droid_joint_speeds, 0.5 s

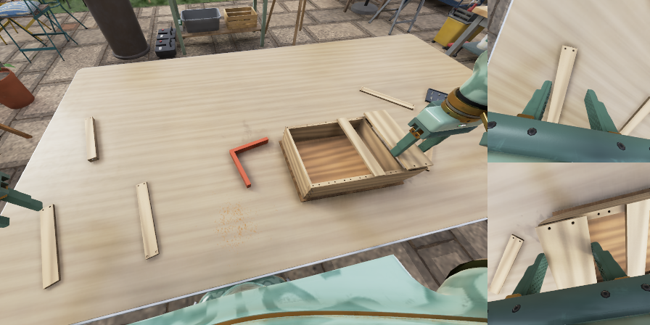R joints 115 98 -100 118 -127 110 167, 379 -483 100, 0 0 -100, 4 100 0, 66. L joints 46 88 -34 119 -124 105 18, 412 429 83, 0 -4 -100, 37 -93 3, 51. Torso joints 197. Base. Head -12 57. Camera 200 -15 455, 53 -11 -84, -21 -98 0

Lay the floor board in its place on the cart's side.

[0.00, 0.00, 0.00, 0.00, 0.00, 0.00, 0.00, 0.49, -0.09, -0.03, -0.07, -0.04, -0.07, -0.15, 0.05, 0.54, 0.000, 0.000, 0.000, 0.000, 0.00, 0.00]
